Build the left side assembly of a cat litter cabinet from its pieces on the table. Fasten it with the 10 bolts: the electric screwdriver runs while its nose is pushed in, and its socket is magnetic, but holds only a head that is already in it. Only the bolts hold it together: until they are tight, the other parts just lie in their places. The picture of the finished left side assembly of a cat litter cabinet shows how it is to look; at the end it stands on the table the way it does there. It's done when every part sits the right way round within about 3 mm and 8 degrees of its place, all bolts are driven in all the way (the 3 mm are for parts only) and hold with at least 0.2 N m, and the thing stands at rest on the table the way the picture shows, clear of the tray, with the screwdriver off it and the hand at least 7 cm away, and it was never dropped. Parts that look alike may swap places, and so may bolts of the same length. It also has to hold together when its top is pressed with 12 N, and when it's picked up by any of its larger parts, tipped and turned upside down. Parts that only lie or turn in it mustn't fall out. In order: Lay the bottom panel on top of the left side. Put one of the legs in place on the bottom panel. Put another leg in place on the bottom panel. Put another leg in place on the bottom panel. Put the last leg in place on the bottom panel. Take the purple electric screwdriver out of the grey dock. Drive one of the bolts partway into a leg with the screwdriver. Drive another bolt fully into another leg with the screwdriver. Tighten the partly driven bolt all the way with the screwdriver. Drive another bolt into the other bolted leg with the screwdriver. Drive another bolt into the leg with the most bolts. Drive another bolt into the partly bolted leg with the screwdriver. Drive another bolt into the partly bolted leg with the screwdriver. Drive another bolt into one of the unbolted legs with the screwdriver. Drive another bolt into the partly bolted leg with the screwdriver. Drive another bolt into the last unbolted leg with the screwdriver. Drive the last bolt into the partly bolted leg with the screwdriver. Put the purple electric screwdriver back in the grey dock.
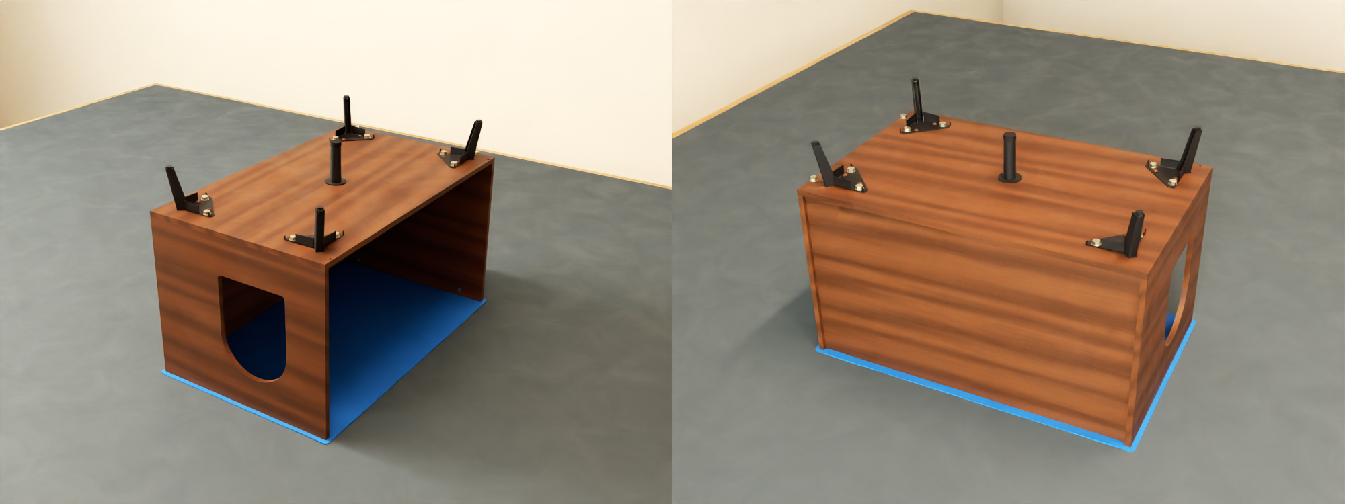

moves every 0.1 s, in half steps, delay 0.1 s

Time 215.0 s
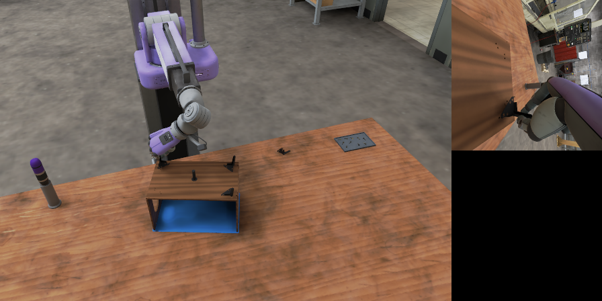C539 R439705495470585544417499445000t516539621i517555621m507533570r492528564l483531556e468658515

R498500504502484496500
R498502504500484496500
R498504504500488498500t502513495
R498506502
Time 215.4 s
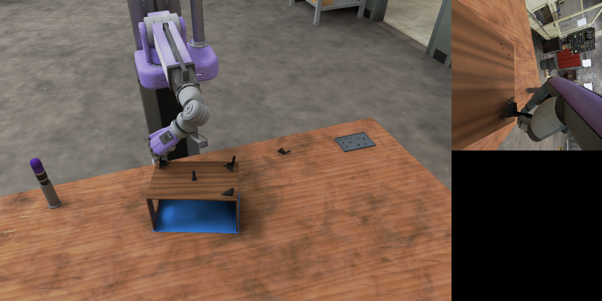C539 R439706495468585542423502436000t516539621i517555621m507533570r492528564l483531556e467658519

R498504502
hold
R498500500
hold
